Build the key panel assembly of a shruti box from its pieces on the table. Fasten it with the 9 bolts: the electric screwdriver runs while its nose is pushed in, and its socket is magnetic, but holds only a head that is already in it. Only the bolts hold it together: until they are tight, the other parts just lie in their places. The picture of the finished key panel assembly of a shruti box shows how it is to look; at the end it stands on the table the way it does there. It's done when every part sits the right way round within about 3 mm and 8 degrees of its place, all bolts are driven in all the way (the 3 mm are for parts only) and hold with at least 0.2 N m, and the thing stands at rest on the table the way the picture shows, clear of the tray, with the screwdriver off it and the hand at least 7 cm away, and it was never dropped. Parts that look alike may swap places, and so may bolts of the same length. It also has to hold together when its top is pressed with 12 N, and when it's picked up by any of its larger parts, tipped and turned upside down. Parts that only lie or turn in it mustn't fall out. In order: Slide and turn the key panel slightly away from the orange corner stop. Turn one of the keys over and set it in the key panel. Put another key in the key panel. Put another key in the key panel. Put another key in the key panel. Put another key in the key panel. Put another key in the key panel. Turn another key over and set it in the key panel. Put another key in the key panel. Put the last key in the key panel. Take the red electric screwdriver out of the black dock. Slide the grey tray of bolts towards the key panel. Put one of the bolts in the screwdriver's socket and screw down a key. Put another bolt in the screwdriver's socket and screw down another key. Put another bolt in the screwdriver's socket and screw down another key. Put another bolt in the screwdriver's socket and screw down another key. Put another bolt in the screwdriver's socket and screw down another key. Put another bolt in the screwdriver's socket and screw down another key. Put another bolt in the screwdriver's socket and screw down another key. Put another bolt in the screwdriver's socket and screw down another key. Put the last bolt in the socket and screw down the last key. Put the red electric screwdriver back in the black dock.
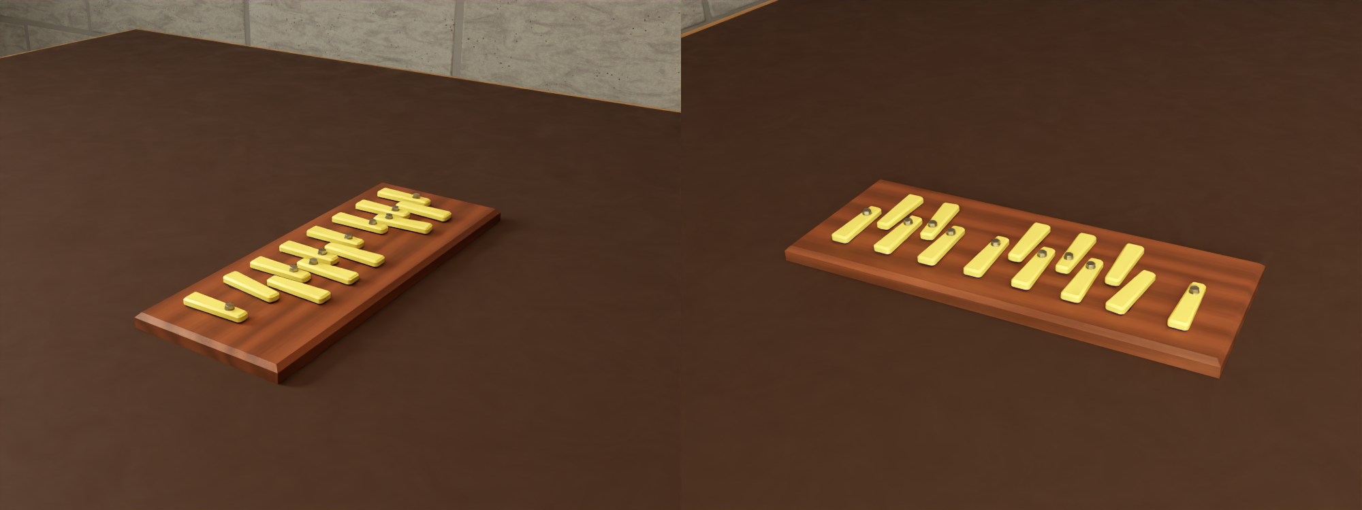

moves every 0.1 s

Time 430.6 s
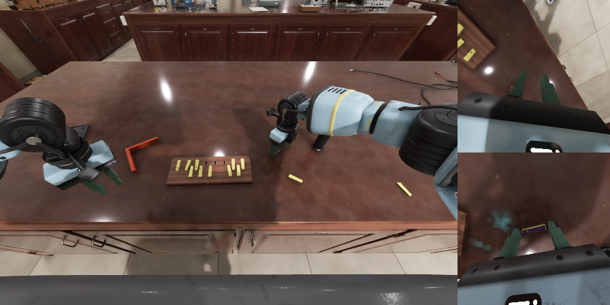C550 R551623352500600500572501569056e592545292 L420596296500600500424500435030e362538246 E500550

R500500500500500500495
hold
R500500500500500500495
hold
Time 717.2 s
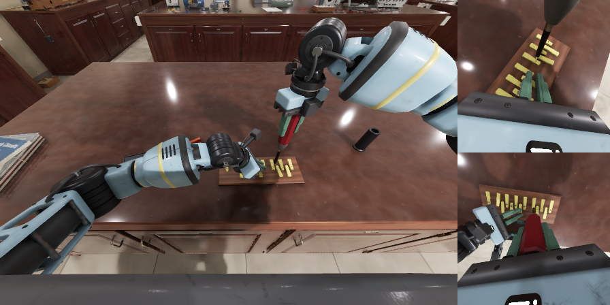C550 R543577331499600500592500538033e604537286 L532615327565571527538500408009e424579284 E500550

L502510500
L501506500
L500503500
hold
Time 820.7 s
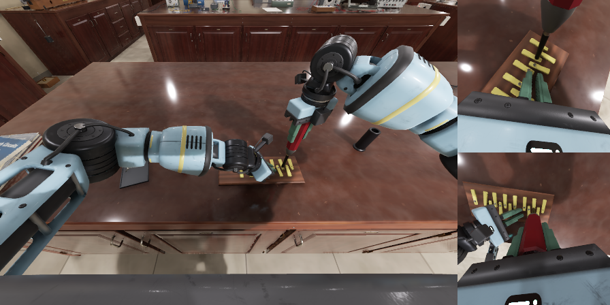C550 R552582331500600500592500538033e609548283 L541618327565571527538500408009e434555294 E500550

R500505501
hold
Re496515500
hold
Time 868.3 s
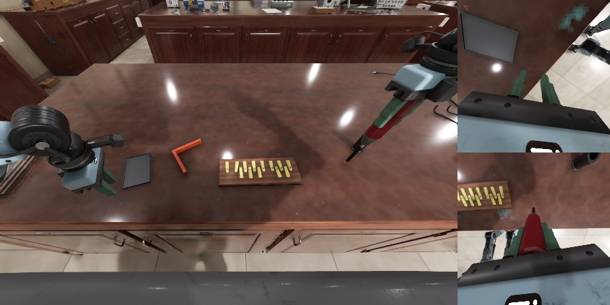C550 R597561322500600500598500521033e634533259 L418600298500600500539500408030e362536246 E500550

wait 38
B500498500
B500493500
B500487500
B500481500
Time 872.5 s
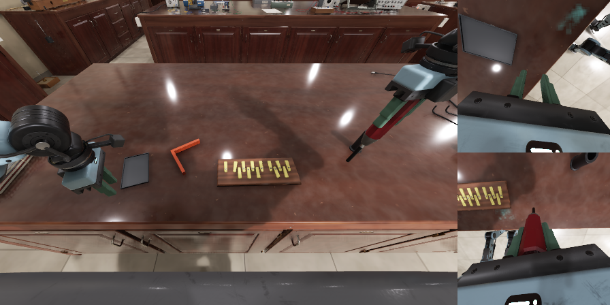C550 R597561322500600500598500521033e634533259 L418600298500600500539500408030e362536246 E500550

B500475500
B500471500
B500468500
B499466500
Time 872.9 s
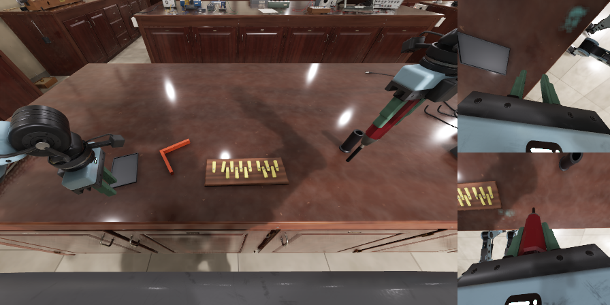C550 R597561322500600500598500521033e636533259 L418600298500600500539500408030e363536246 E500550

B499465500
B500465501
B500465501
B500467500
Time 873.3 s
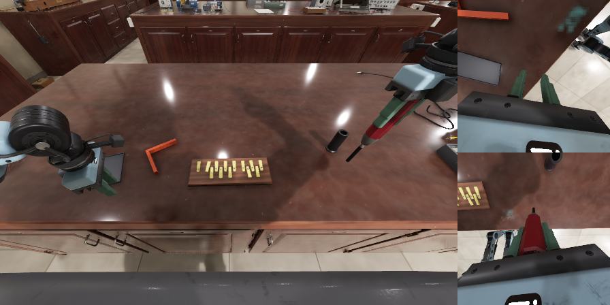C550 R597561322500600500598500521033e634533259 L418600298500600500539500408030e362536246 E500550

B500470500
B500473500
B500477500
B500483500
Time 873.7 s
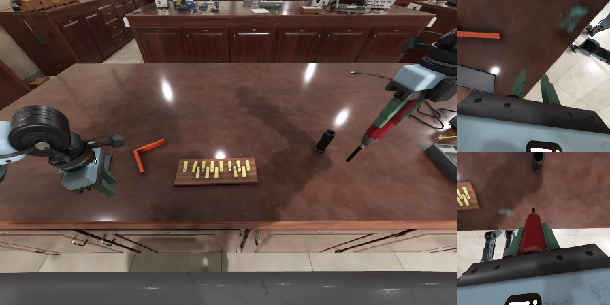C550 R597561322500600500598500521033e633533259 L418600298500600500539501408030e361536246 E500550

B500489500
B500495500
hold
hold
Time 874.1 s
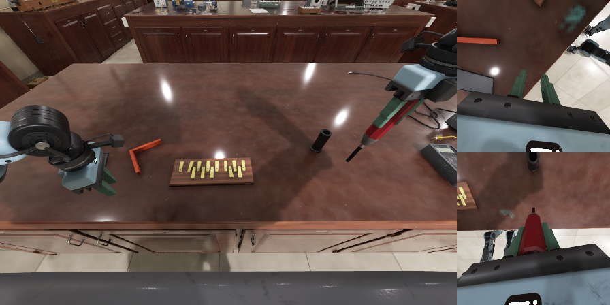C550 R597561322500600500598500521033e633533259 L418600298500600500539501408030e361536246 E500550

hold
hold
hold
hold
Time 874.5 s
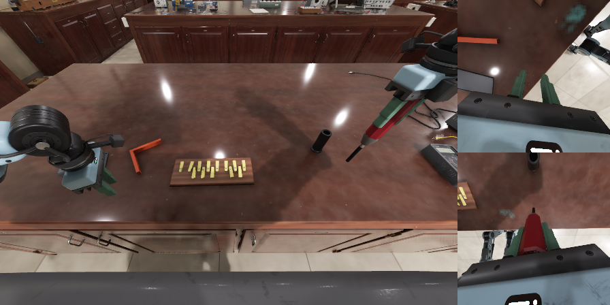C550 R597561322500600500598500521033e634533259 L418600298500600500539500408030e362536246 E500550

hold
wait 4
R500499505
R500499512e495493507
R499499522
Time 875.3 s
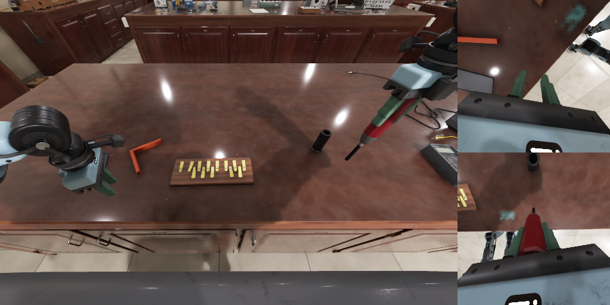C550 R597561323500600500598500521033e632532261 L418600298500600500539501408030e362535246 E500550

R500498532
R500500539
R500498544e473492529
R500498543
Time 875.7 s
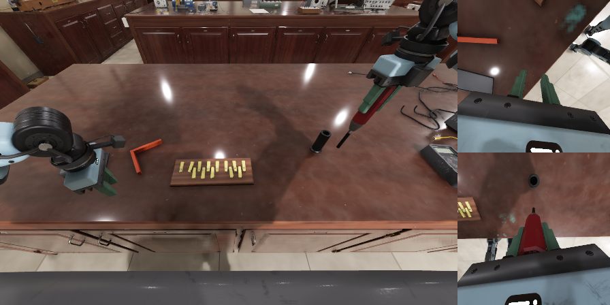C550 R597562340499600500598501521033e623530272 L418601298500600500539501408030e362536246 E500550

R500498539
R500499533
R500498528
R500498521
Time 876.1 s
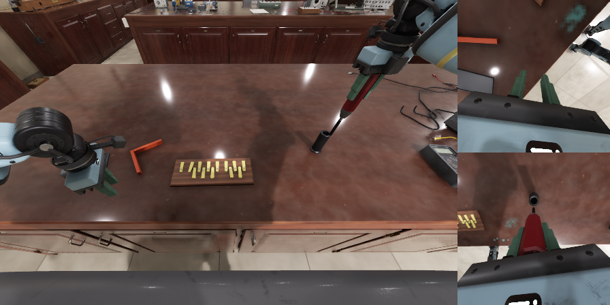C550 R597562355499600500598501521033e610528282 L418602298500600500539500408030e362536246 E500550

R500498515
R500498509
R500498504
hold
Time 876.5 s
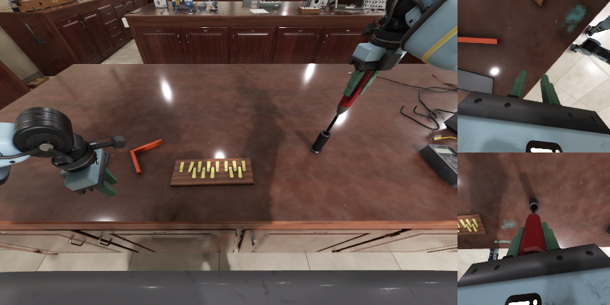C550 R597562360500600500598500521033e605527285 L418601298500600500539500408030e362536246 E500550

hold
hold
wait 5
R500502499
R500508499
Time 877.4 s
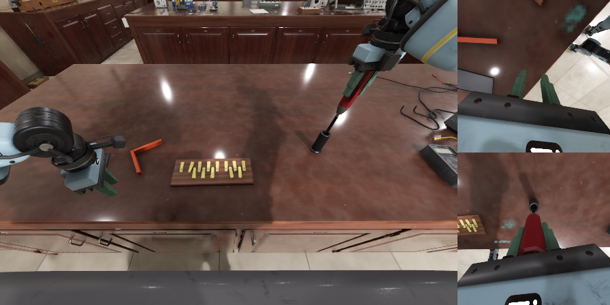C550 R597563360500600501598500521033e605527285 L418601298500600500539500408030e362536246 E500550

R501516499
R501523499
R501527499
R500529499
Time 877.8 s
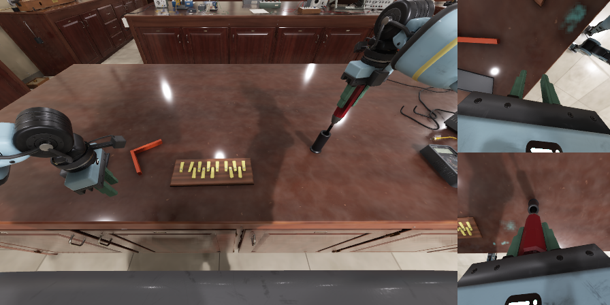C550 R597573359500600500598500521033e608532284 L418601298500600500539500408030e362536246 E500550

R500527500
R500523500
R500519500
R500516499
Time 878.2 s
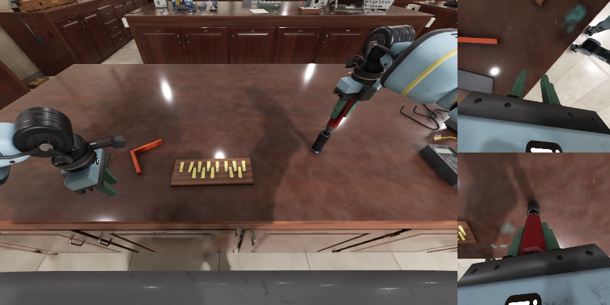C550 R597585360500600500598500521033e610538284 L418601298500600500539500408030e362536246 E500550

R500512499
R500509500
R500505500
hold
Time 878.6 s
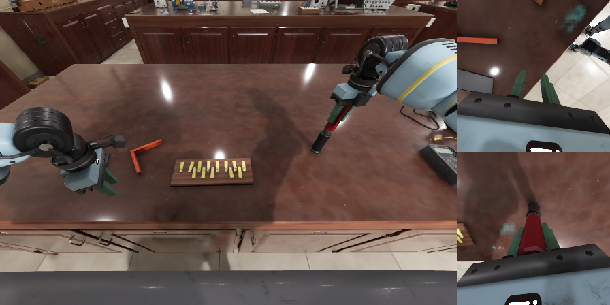C550 R597588360500600501598500521033e610540283 L418601298500600500539500408030e362536246 E500550

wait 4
R501500499
R501502499
R501503499
R501503499
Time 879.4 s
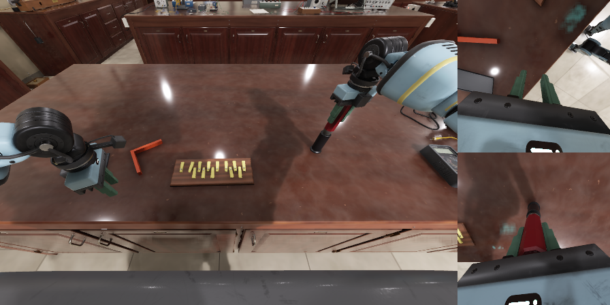C550 R597589360499600502598501521033e611540283 L418602298500600500539500408030e362536246 E500550

R501503499
hold
R500498499500500500500
R501498499
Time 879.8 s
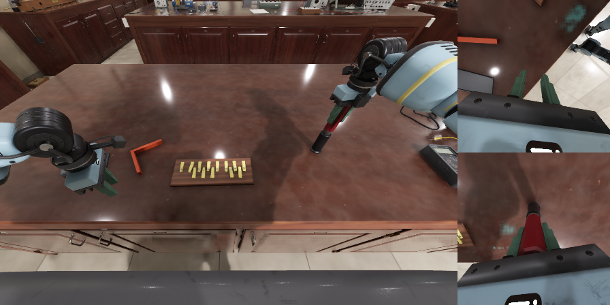C550 R597589360499600502598501521033e611541283 L418602298500600500539500408030e362536246 E500550

hold
R500498499499500499500
hold
hold
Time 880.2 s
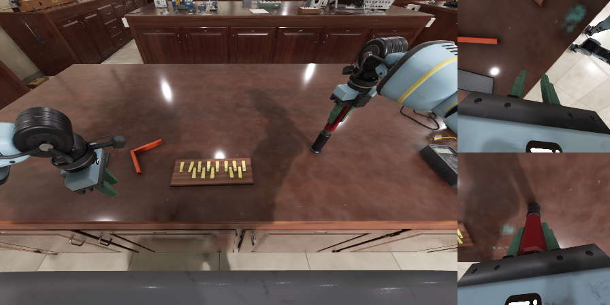C550 R597589360499600501598501521033e611540283 L418601298500600500539500408030e362536246 E500550

R501500499499500499523
R501500498
hold
hold
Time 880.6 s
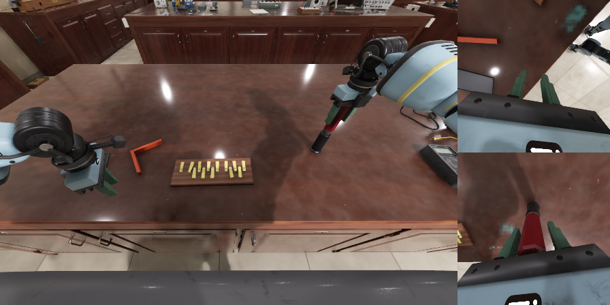C550 R598589359500600501598500521056e611540283 L418601298500600500539501408030e362536246 E500550

hold
R500495500
R500489500
R500481500
